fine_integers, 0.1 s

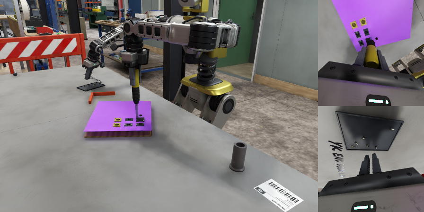R 411 -556 57, 27 -28 -92, 79 61 5, 9. L 405 85 197, 0 0 -100, -87 -50 0, 30. Base. Camera 836 921 485, -50 -77 -39, -84 55 0
41083,-55642,5651,12345,24706,-1875,890,40485,8547,19652,-27210,15683,-41,3020,0,0,0

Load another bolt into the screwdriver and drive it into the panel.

40939,-55711,4406,11013,25346,-2230,1890,40450,8572,19204,-27225,15703,5,2047,-18,0,1
